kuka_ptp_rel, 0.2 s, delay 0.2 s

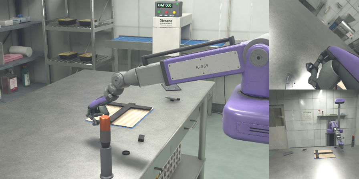R joints 9 74 99 10 -37 -15, 711 -72 61, 0 1 -100, 100 0 0, 0, tips 17 38 104, 19 57 103, 7 33 74, -8 29 67, -17 31 59. Torso joints 684. Base. Camera -19 1236 652, 37 -88 -28, -92 -39 -1

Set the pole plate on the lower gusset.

PTP_REL {A1 3.96, A2 0.91, A3 14.4, A4 2.89, A5 -1.24, A6 -4.24}
